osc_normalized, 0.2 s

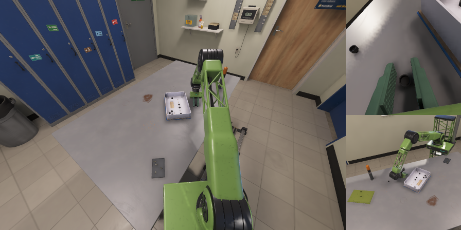R 819 -79 12, -82 9 -56, 11 99 0, 26. Base. Head -4 46. Camera 20 189 745, 69 -5 -72, -7 -100 0

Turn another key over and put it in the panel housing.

[0.021, -0.001, -0.003, -0.023, -0.213, -0.001, 0.51, 0.000, 0.000, 0.000, 0.000, 0.000]
